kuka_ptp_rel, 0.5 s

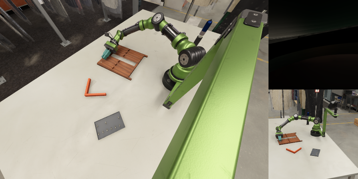R joints 33 83 55 64 -5 72 49, 540 140 32, -1 94 -34, -100 0 1, 6. Camera 19 448 528, 28 -38 -88, -80 -59 0

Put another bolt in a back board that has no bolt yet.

PTP_REL {A1 0.25, A2 -1.86, A3 0.11, A4 1.80, A5 0.39, A6 -0.58, A7 0.85}
GRIP(21.0)
